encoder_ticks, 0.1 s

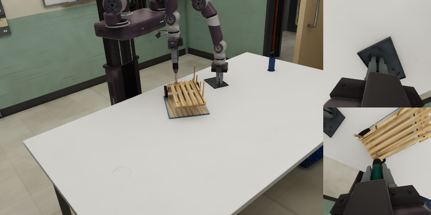R joints -30 36 23 119 16 1 -10, 312 -40 233, 0 1 -100, 41 -91 -1, 31. L joints 7 70 51 42 1 17 -80, 437 237 15, 0 -1 -100, -95 -31 0, 10. Torso joints 883. Base. Camera 1249 -1344 794, -56 69 -47, 80 60 -8
1705,2456,2313,3407,2232,2059,1938,31,2131,2845,2630,2526,2057,2242,1137,10,883,0,0,2048

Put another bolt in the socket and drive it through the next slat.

1708,2434,2357,3375,2251,2072,1921,21,2131,2844,2630,2526,2057,2243,1136,10,883,0,0,2048
